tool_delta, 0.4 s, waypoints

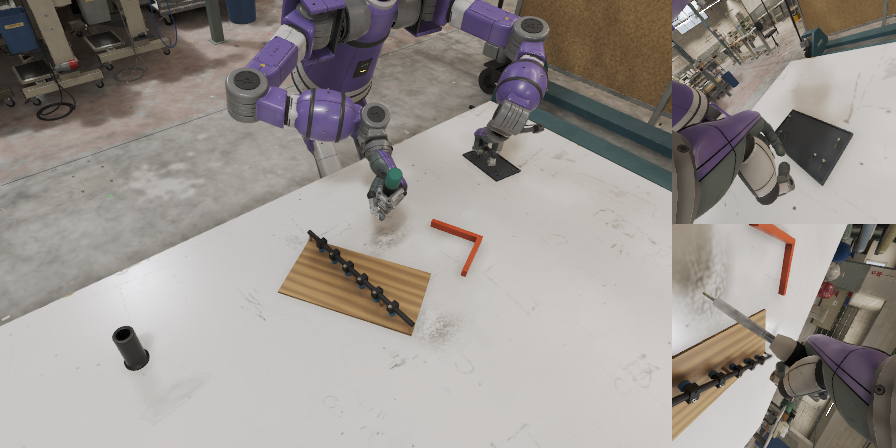R 83 682 737, -49 39 -78, 87 26 -41, 0, tips 35 64 103, 20 37 69, 6 36 68, -9 34 62. L 434 790 1085, 3 100 -5, 8 -5 -100, 3, tips 17 -34 106, 18 -61 108, 6 -44 74, -10 -40 66. Base. Camera 1596, 0 69 72, 100 -1 0

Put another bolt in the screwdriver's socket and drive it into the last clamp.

R479426528527485518500t499501499i501509488m499507491r499510493 L518494522509498487499t500499500i500501500m500500500r500500500 B500499500
